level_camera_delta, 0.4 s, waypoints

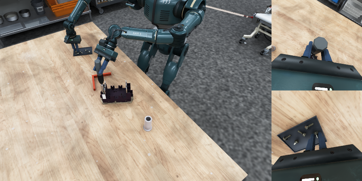R -478 875 1219, 1 100 0, -100 1 1, 13. L -193 628 702, -44 70 -57, -79 -1 61, 29. Base. Camera 1654, 0 75 67, 100 0 0

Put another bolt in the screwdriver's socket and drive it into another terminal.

R500503501500500500500 L502508499500500500471
